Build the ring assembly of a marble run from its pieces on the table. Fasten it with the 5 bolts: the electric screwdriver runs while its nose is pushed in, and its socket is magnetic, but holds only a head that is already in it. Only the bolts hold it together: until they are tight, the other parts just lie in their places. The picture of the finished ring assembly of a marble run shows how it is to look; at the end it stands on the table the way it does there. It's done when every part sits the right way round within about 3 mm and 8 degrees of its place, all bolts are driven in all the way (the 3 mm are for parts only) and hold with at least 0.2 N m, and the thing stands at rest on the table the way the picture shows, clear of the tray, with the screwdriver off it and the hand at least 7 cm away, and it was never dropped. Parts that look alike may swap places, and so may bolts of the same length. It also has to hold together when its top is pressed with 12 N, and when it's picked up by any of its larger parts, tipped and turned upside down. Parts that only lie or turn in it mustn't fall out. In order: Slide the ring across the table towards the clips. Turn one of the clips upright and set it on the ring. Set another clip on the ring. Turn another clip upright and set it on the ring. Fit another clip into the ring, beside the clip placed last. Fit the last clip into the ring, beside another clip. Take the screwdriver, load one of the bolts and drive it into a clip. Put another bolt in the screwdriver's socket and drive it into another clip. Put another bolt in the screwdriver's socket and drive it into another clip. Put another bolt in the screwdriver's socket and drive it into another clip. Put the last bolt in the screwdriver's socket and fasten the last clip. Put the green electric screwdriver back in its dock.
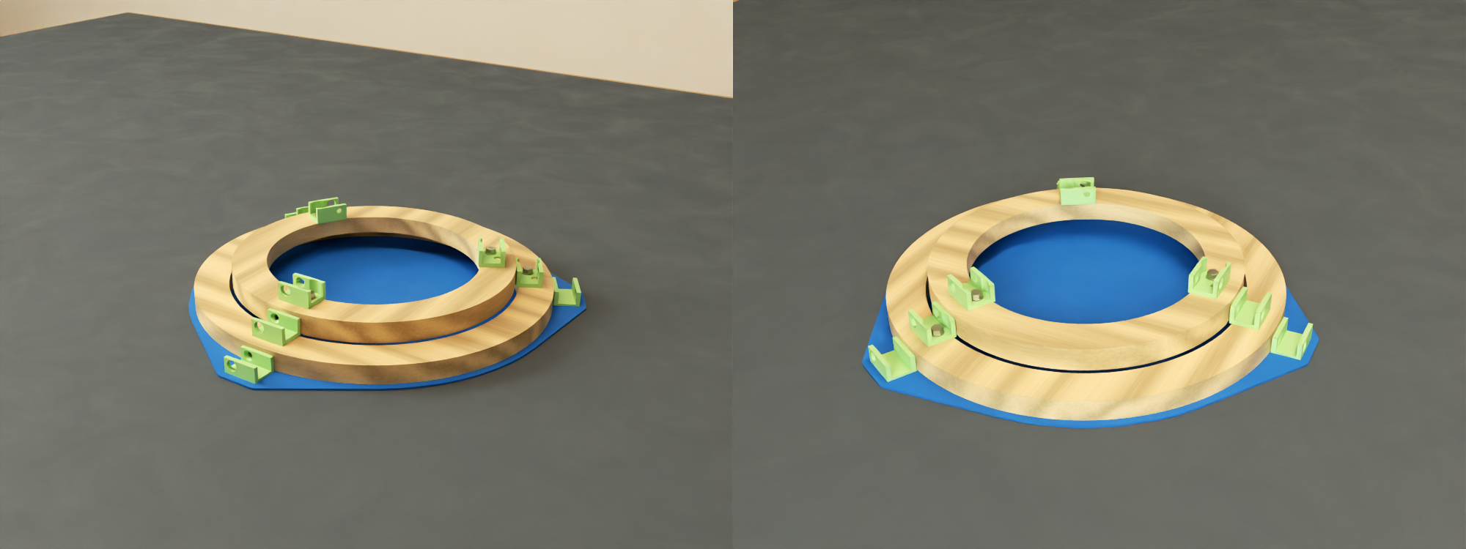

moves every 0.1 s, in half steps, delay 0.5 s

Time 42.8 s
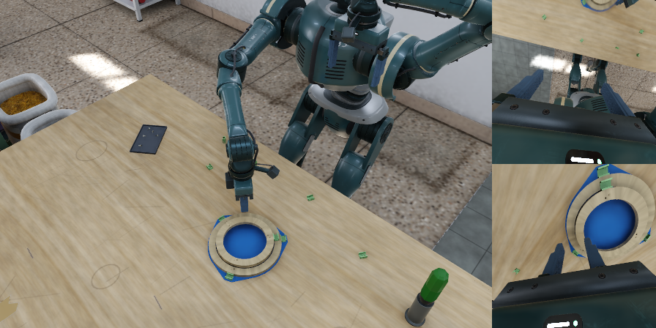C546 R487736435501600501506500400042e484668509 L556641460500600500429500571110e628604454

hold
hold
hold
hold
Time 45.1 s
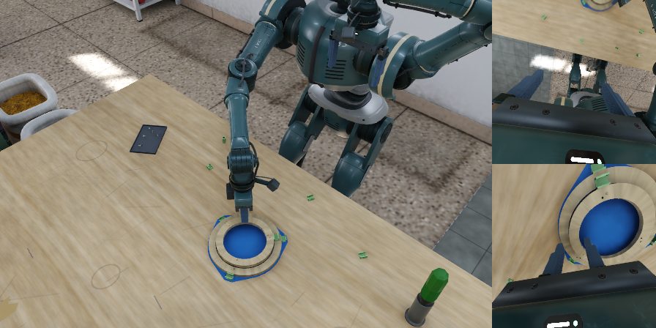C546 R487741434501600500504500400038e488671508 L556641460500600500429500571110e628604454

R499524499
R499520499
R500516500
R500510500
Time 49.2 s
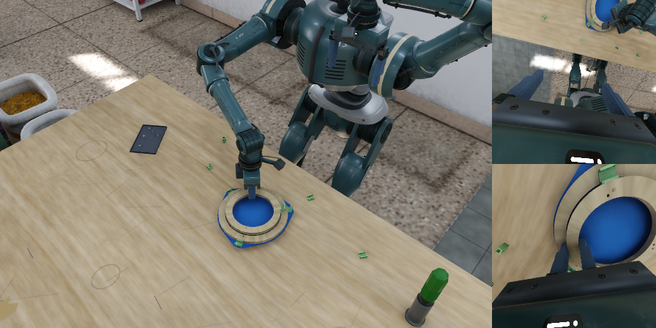C546 R493746460500600500504500400021e462665525 L556641460500600500429500571110e628605454

R505506517
R501504507
R500502500
R500500500
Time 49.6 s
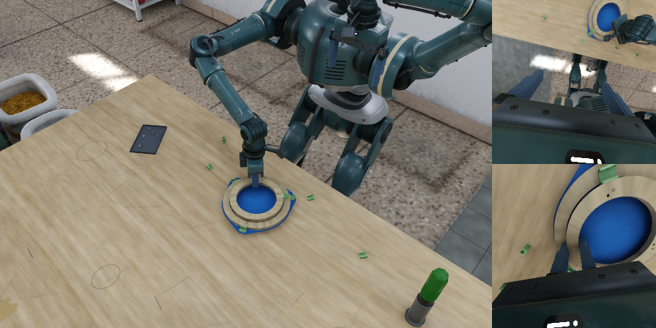C546 R496746472501600500504500400021e458663530 L556641460500600500429500571110e628605454

hold
hold
hold
hold
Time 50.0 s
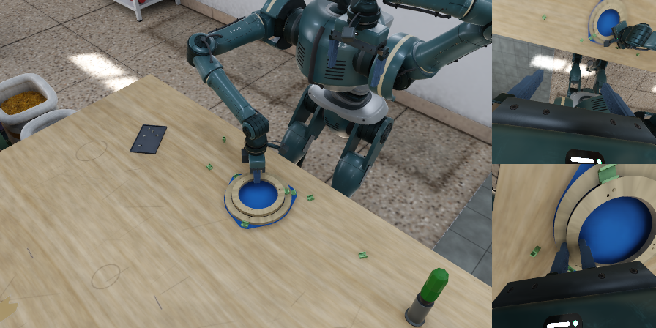C546 R497747475501600500504500400021e457663531 L556641460500600500429500571110e628605454

R500500500
R500502500
R500506500
R499506499
R500506500
R500504500
R500506500
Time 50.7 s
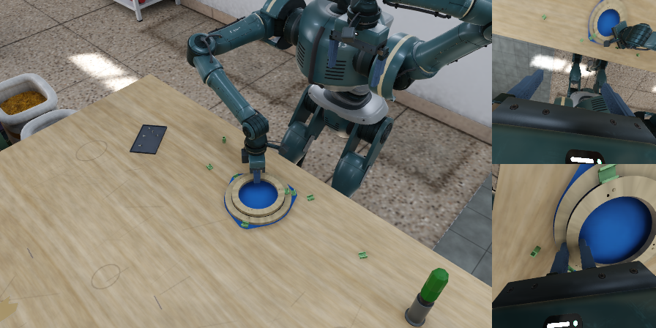C546 R497747475501600500504500400021e457663531 L556641460500600500429500571110e628605454

R500506500
R500500500500500500500
hold
hold
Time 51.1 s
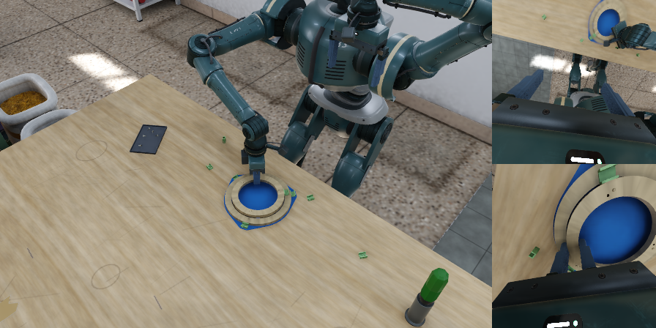C546 R497749475501600500504500400021e457664531 L556641460500600500429500571110e628605454

hold
hold
hold
hold
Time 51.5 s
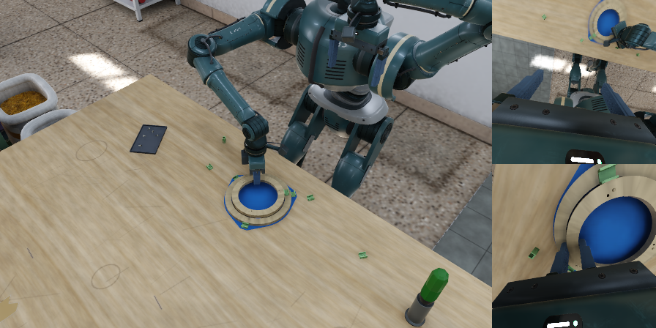C546 R497749475501600500504500400021e457664531 L556641460500600500429500571110e628605454

hold
R500500500500502500515
hold
hold
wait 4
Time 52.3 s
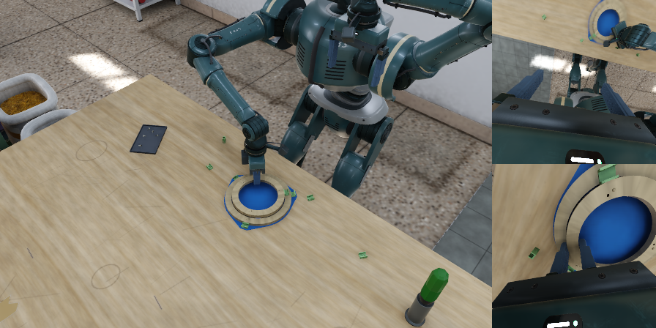C546 R497749475501600500504500400030e457664531 L556641460500600500429500571110e628605454

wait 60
R500496500
R501490501500498500500
R500478506500496503500
R499468511499492508497
R496460525499480517507
R494460545497466527504
R493470562491450538500
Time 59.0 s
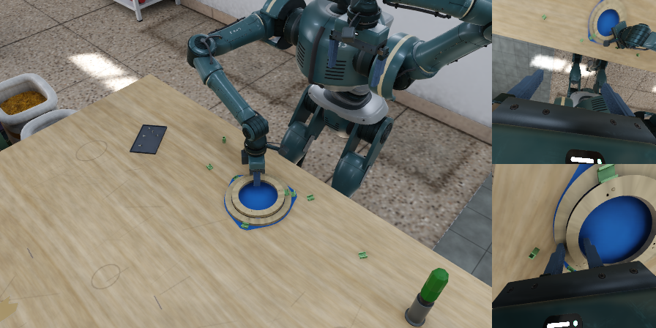C546 R497748475501600500504500400036e457664532 L556641460500600500429500571110e628605454

R494484572486444544500
R495504566483446542500
R495518552485456535500
R499526535489470523500
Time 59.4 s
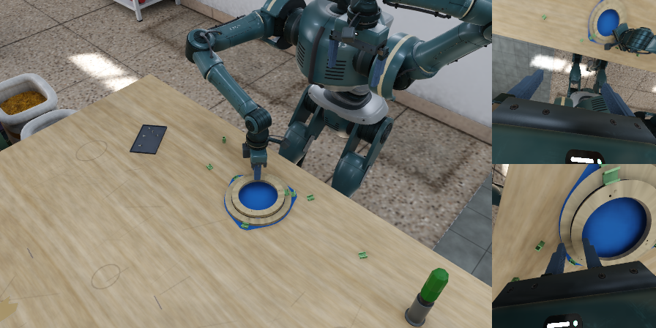C546 R496741479492600498514499401033e456656533 L556641460500600500429500571110e628605454

R502526517492484512500
R501520507
R500514503500498500500
hold
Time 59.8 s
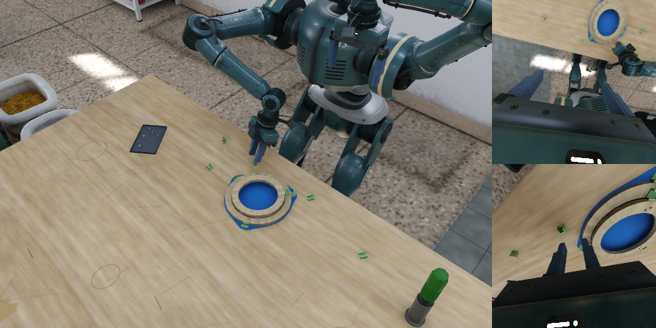C546 R495739492468593480550499414029e457650533 L556641460500600500429500571110e628605454

hold
hold
hold
hold
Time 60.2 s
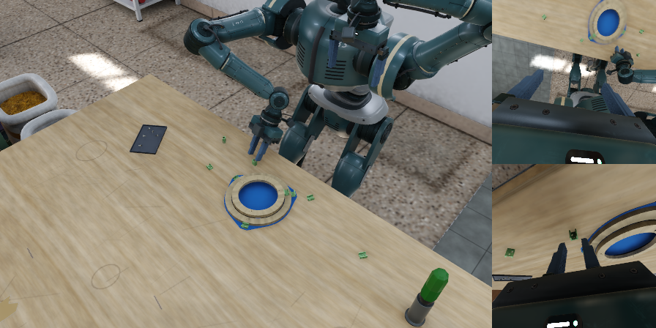C546 R495744496463589472559499420029e458653532 L556641460500600500429500571110e628605454

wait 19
R501502499
R503508500
R503512500500498500500
R503512500
R503512500
R504512502
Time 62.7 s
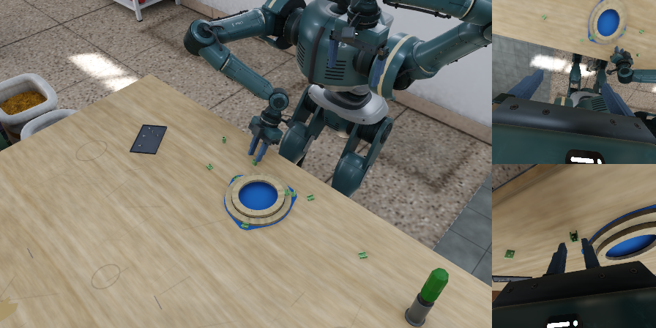C546 R495744496463589472560500420029e458653532 L556641460500600500429500571110e628605454

R504510502
R503510500500498500500
R503510500
R501508501
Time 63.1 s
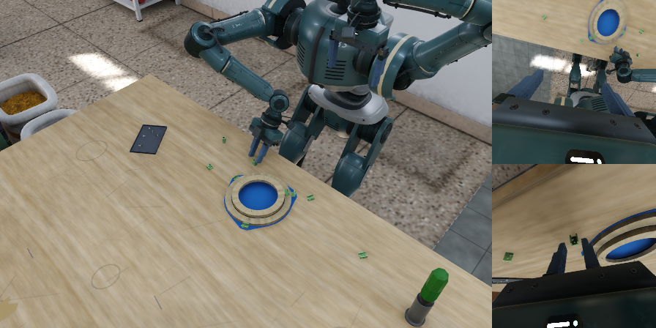C546 R496747496463589472560500420029e458655531 L556641460500600500429500571110e628605454

R500508500
R500506500
R500506500
R500506500
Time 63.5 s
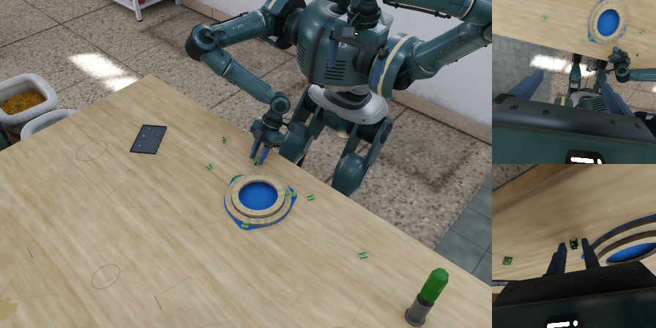C546 R496749496464589472561500421029e459657530 L556641460500600500429500571110e628605454

R500506500
R500506500
R500500500
hold
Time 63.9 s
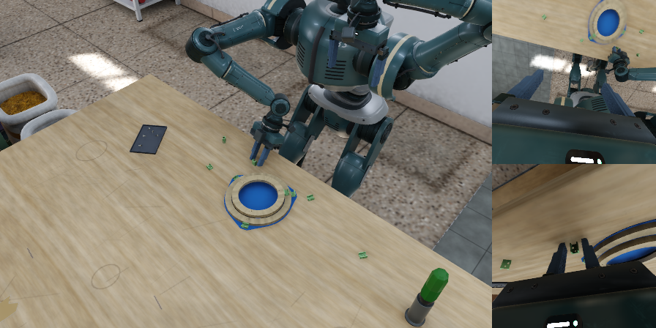C546 R497750496464589471561499421029e459658530 L556641460500600500429500571110e628605454

hold
hold
hold
hold
R500500500500500500471
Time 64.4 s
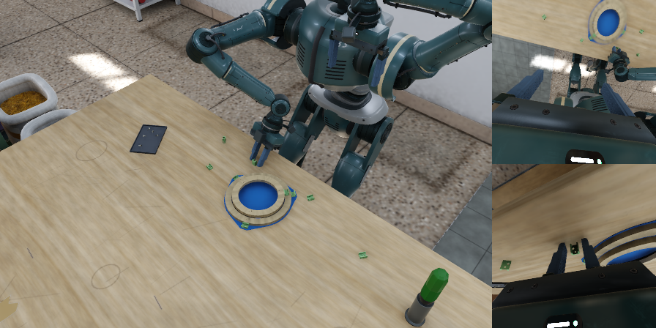C546 R496751496464589472561500421029e459658530 L556641460500600500429500571110e628605454

hold
hold
hold
hold
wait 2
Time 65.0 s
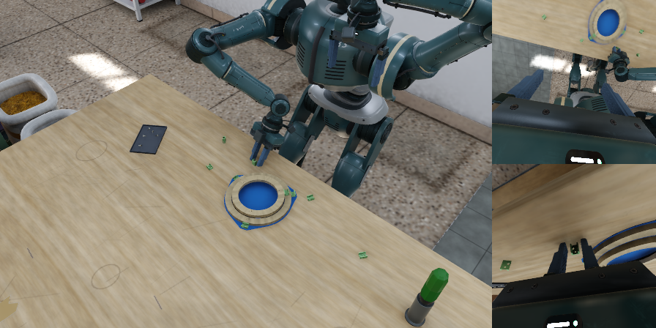C546 R496751496464589472561500421018e459658530 L556641460500600500429500571110e628605454

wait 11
R500496500
R500488500
R500478500
R500470500501502499500
R499468501505508493500
R498474504509518486500
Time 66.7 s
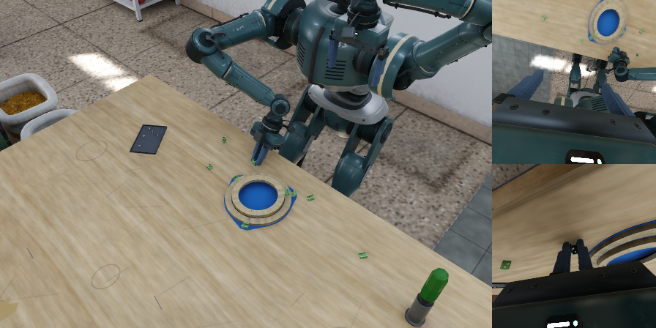C546 R496750496464589472561500421014e459658530 L556641460500600500429500571110e628605454

R500484506517532471500
R501494507522544459500
R502500509522554446500
R505504509519558440500
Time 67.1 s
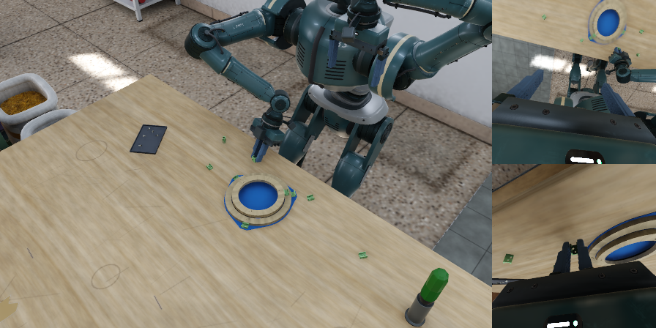C546 R496745496465590474559499419014e458654532 L556641460500600500429500571110e628605454

R505504506512560436500
R507500502505560434500
R506498498498560435500
R505496493491560436500
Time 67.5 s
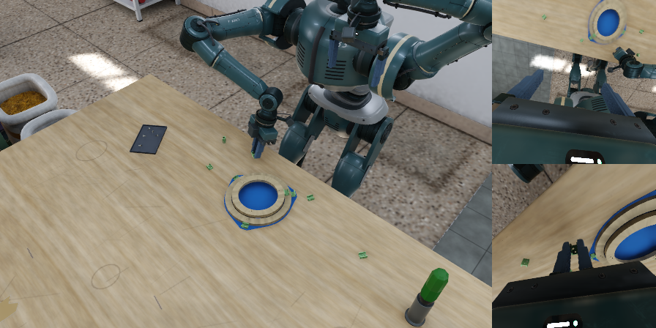C546 R497743498486599494533499405014e452654541 L556641460500600500429500571110e628605454

R502494490484560437500
R501494489477560438500
R498492489471560443500
R495494488469554450500
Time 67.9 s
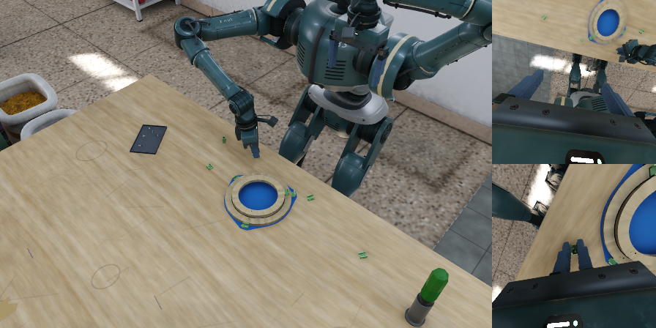C546 R498743498532595496489499401014e444664560 L556641460500600500429500571110e628605454

R492502491472544463500
R492512494479532476500
R496520496488516487500
R499524499495506494500
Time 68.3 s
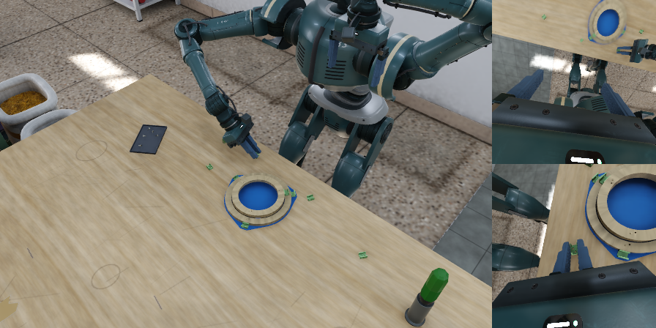C546 R498742496560570462447500415014e443677583 L556641460500600500429500571110e628605454

R500520500
R500512500
hold
hold
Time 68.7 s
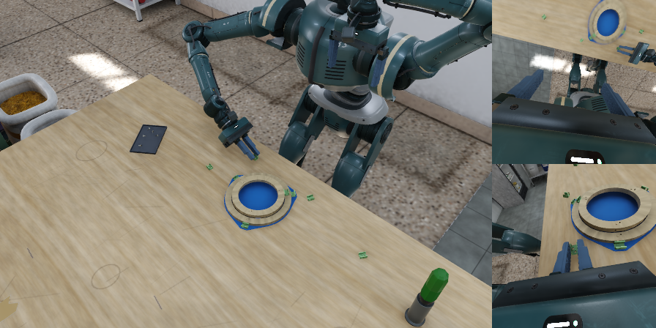C546 R497744495561550438428500430014e447686595 L556641460500600500429500571110e628605454

hold
hold
hold
hold
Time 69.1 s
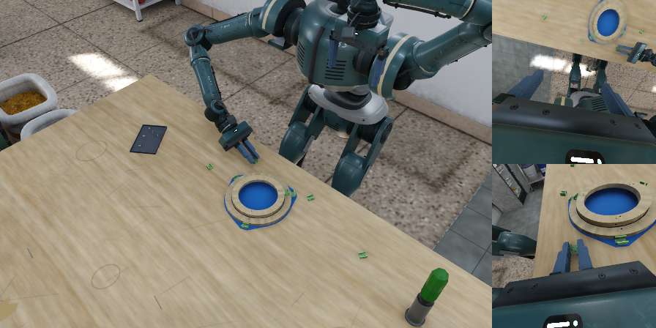C546 R496747495560549437428500431014e448688595 L556641460500600500429500571110e628605454

R501504499
R501510499
R500512500
R499510501
R499508501
R500506500
R500506500
R500506500
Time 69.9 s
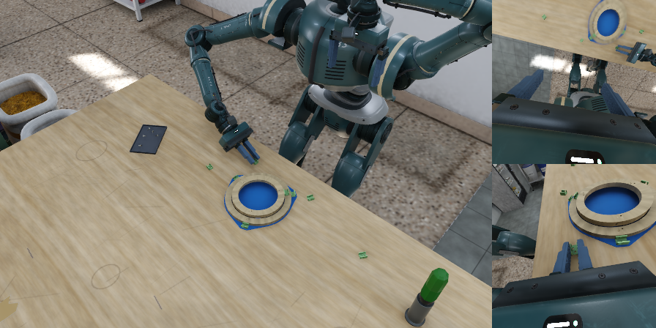C546 R497748494561549438428500430014e448689595 L556641460500600500429500571110e628605454

R500506500
R500506500
R500500500
hold
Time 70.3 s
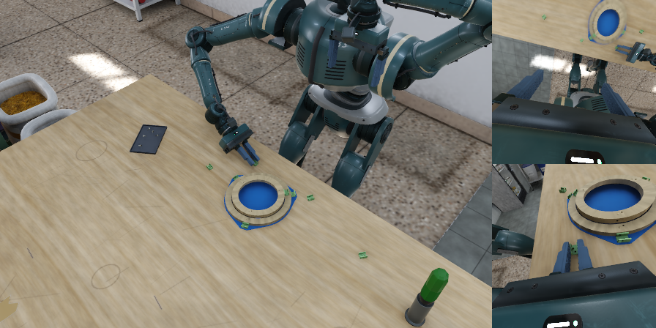C546 R497749494561549438428500430014e449690595 L556641460500600500429500571110e628605454

hold
hold
hold
hold
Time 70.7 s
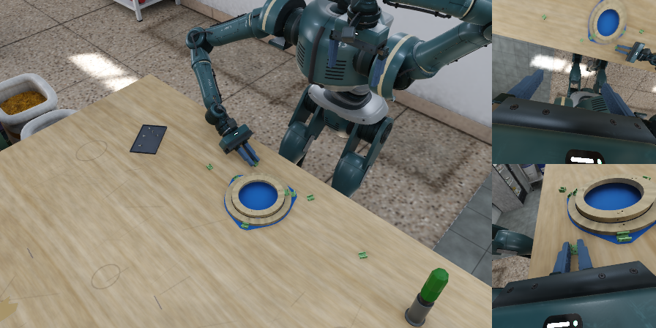C546 R497750494561549437428500430014e449690595 L556641460500600500429500571110e628605454

hold
hold
R500500500500500500514
R500500500500500500513
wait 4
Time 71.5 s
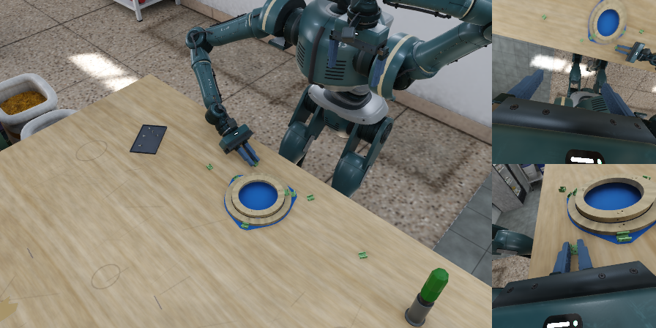C546 R497750494561549437428500431014e449690595 L556641460500600500429500571110e628605454

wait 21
R500498500
R500494500
R500486500501498501500
R501478501503494503500
R504476502508482509500
R507482505514464519500
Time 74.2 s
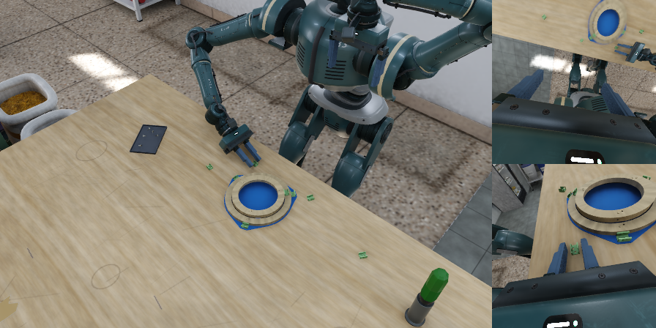C546 R497750494561549437428500431027e449690595 L556641460500600500429500571110e628605454

R507490507520448528505
R505496509523434538500
R502498509520426547503
R499498508514424549500e495450389
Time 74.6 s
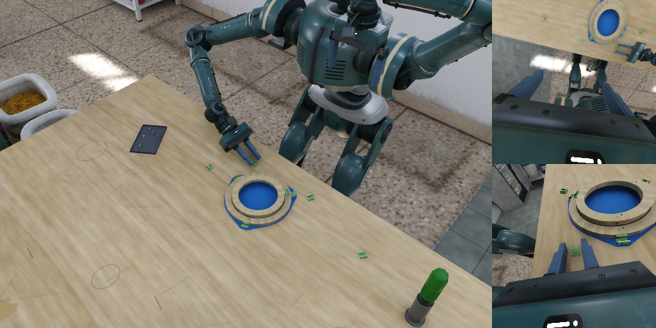C546 R497747495562551440430500428027e447687593 L556641460500600500429500571110e628605454

R497498508507426550500
R496496504500426551500
R496494501494424551503
R495492497487424549500
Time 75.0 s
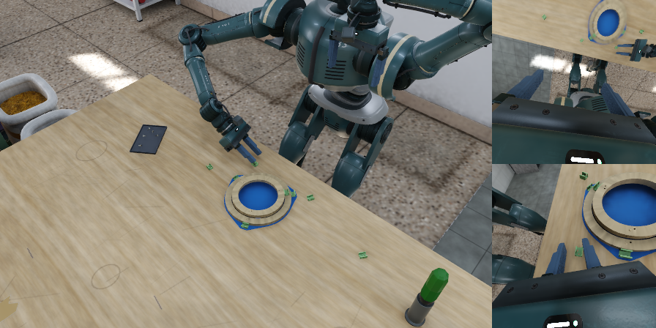C546 R498744496565572475464499407032e443679575 L556641460500600500429500571110e628604454

R495496494482430543500
R495500491479438537500
R496506493481450527500e510476475
R499512496488468516500
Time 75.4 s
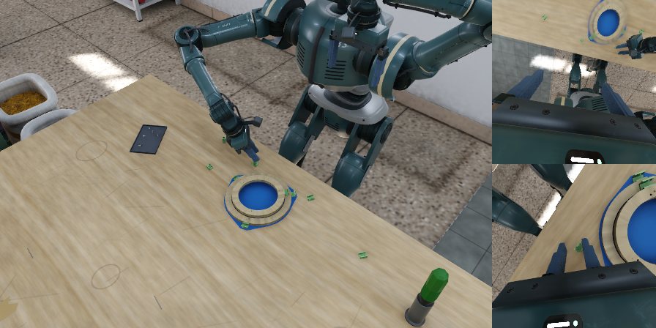C546 R497744497539592506518499402031e445669556 L556641460500600500429500571110e628604454

R500516497493484507500
R501516499
R500510500
R500504500
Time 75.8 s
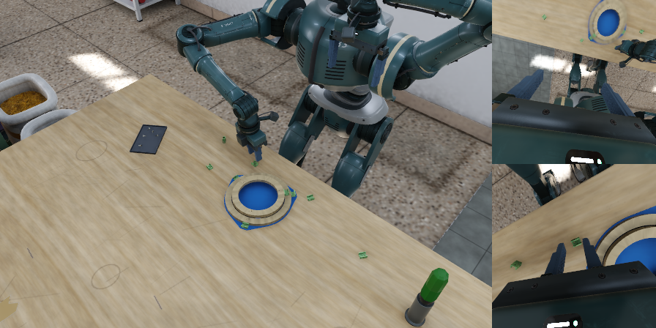C546 R496743496506600504562500422033e448663548 L556641460500600500429500571110e628605454

hold
hold
hold
hold
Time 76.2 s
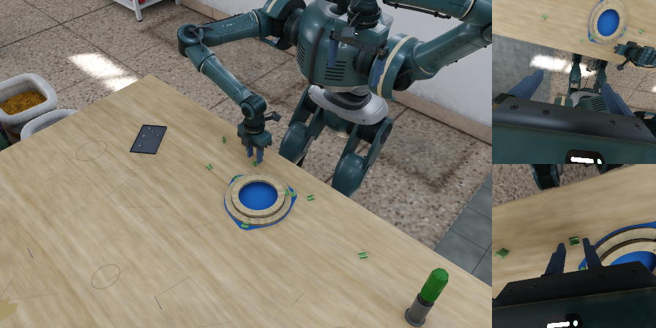C546 R496746495501600500571499429033e448664547 L556641460500600500429500571110e628605454

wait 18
R500504500
R501510501
R501512501500502500500
R501512501
R500512500
R501514501501502501500
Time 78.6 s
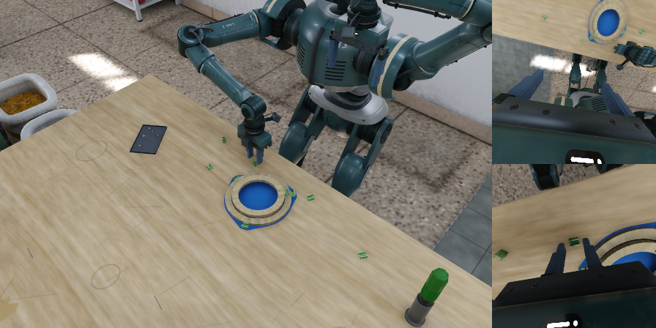C546 R496747495501600500570499429033e448664547 L556641460500600500429500571110e628605454

R500512500
R500510500
R500506500
R500506500
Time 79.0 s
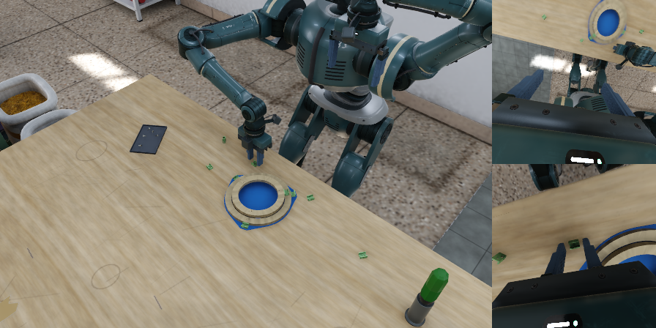C546 R496749496501600500570499428033e448665546 L556641460500600500429500571110e628605454

R500506500
R500506500
R501506499
hold
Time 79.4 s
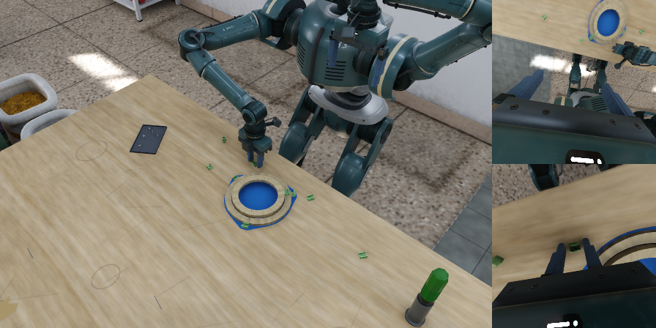C546 R496751496500600501569500428033e449667546 L556641460500600500429500571110e628605454

R500500500
hold
hold
hold
hold
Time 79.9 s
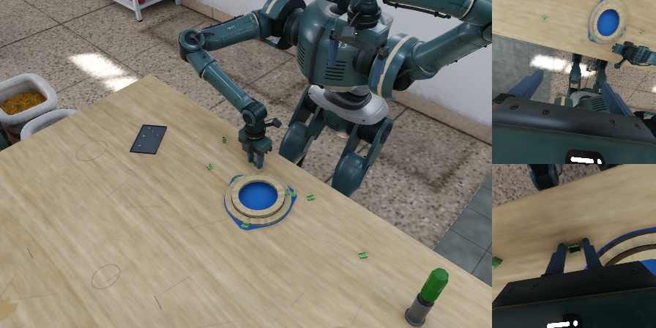C546 R496752496500600500569500428032e449667545 L556641460500600500429500571110e628605454

hold
hold
R500498500
R500498500500500500467
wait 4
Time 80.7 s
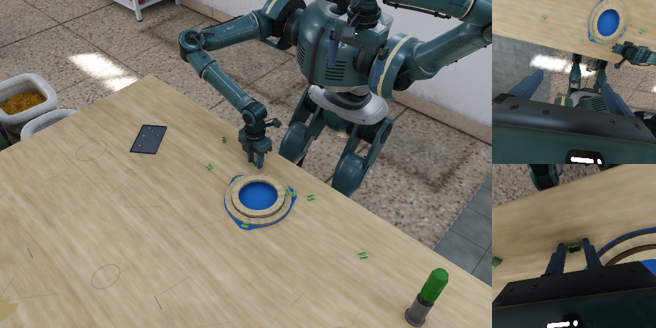C546 R496752496500600501569500428033e449667545 L556641460500600500429500571110e628605454

hold
hold
hold
hold
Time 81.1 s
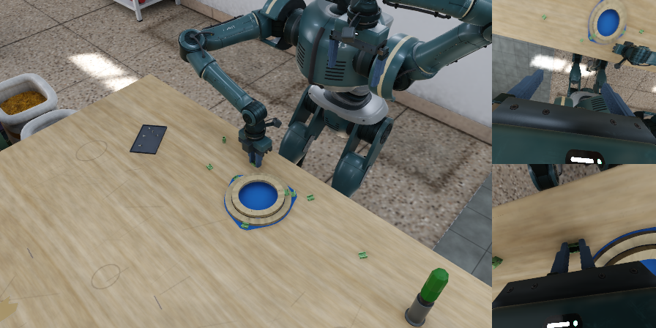C546 R496752496500600501569500428019e449667545 L556641460500600500429500571110e628605454

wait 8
R501494501
R503488500
R509476498500502500500
R519466494500506500500
R542458490500512500500
R563458484500518500500
R581460471500526500500
R581466455500534500500
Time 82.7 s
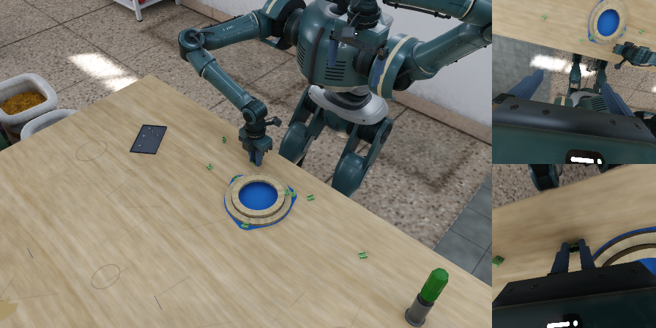C546 R497749496501600500569500427019e449666545 L556641460500600500429500571110e628605454

R571476435500540500500
R550488418499542499500
R523494408499540499500
R497496403499538499500
